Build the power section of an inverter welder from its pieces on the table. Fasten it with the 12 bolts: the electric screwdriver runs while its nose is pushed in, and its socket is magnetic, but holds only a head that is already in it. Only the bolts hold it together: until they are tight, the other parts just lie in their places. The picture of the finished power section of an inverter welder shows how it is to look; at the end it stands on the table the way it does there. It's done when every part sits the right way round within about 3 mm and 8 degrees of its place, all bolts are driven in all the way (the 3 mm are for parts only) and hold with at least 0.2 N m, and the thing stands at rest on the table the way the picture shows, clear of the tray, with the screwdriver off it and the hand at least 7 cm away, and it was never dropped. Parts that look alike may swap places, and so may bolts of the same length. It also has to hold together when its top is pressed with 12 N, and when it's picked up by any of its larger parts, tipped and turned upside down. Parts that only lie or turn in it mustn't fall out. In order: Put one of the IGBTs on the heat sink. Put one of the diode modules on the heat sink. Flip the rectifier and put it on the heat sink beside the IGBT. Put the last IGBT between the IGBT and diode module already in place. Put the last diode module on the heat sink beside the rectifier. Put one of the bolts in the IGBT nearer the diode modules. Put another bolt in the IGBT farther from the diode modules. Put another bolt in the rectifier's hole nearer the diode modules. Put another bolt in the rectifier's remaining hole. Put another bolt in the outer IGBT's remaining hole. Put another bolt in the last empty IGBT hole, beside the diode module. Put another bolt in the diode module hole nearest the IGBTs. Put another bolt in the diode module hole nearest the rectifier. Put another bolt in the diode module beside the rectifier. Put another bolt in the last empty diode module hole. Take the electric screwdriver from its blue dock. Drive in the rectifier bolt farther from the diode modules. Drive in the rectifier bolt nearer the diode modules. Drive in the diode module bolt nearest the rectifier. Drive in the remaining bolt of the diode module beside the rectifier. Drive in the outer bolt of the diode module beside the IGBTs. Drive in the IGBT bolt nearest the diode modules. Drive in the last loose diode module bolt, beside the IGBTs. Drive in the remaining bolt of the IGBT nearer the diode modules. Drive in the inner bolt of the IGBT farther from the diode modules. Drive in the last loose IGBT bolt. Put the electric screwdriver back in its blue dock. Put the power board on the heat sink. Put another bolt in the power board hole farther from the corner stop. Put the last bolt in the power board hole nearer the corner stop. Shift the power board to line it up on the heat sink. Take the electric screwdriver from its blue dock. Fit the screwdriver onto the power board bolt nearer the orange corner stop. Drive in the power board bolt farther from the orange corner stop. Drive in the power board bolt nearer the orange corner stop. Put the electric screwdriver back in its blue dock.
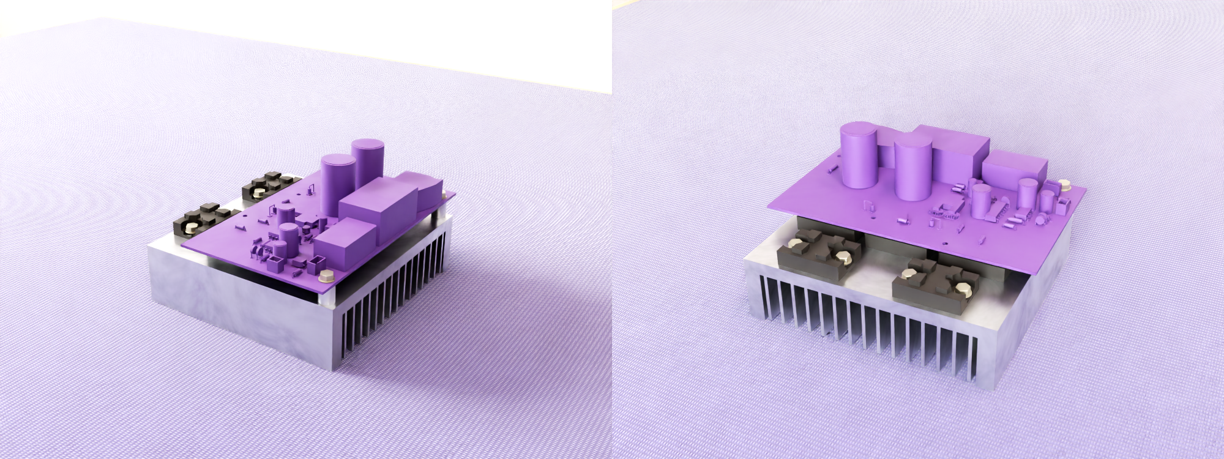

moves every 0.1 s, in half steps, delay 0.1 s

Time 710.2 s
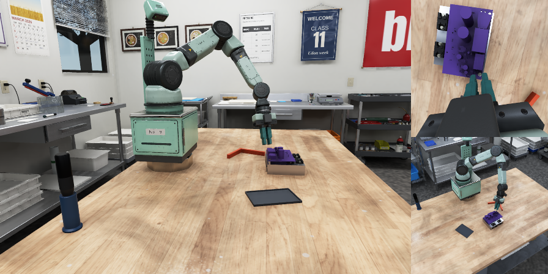C512 R564570536506594467402500482012e515452580

R511464460535516504500
R516462440536522502500
R519464428531528502500
R523470421522530501500
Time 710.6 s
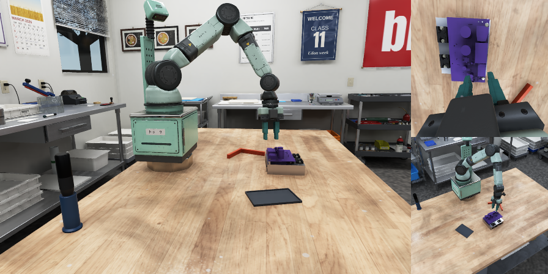C512 R566563526501599489400501495035e522439557

R522478422516528500500
R518490432510522499500
R513502450504516500500
R508510474502508501500
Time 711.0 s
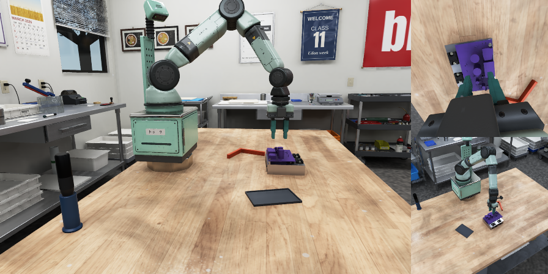C512 R571559512500600500401500513035e526437540

R502510489500504500500
R499506497
hold
hold
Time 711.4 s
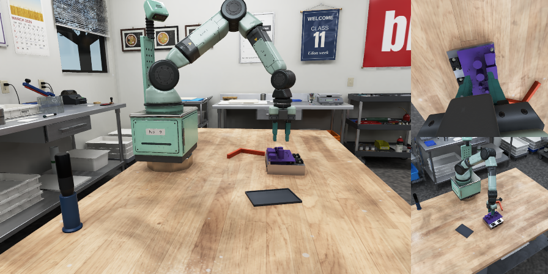C512 R571561509500600500401500516035e528439538

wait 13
R502502501
R501506505
R503514511
R502524513
